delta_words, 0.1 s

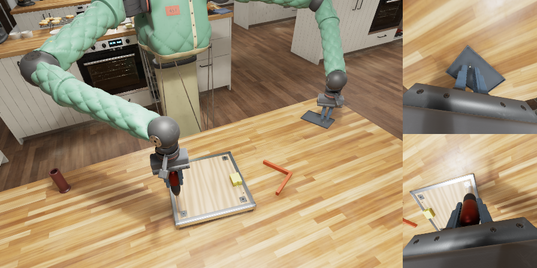R -129 617 516, 0 100 0, -98 0 -20, 32. L 592 778 1041, 0 100 0, -96 0 28, 15. Base. Camera 821, -4 63 77, 100 7 0

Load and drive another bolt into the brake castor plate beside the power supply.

R near 1 close 32 L left 2 up 7 near 9 ccw 6 close 5 B500500500
